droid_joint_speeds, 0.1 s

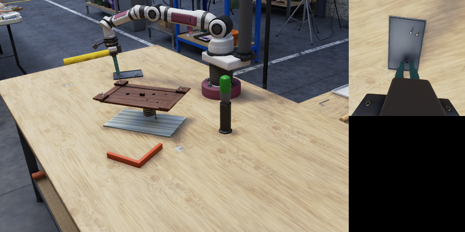R joints 60 76 33 -29 89 117, 271 -486 28, -8 4 -100, 37 93 1, 14. Camera 957 1205 667, -45 -77 -45, -84 53 -6

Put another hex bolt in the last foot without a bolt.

[-0.01, 0.06, -0.05, 0.01, 0.00, 0.18, 0.83]
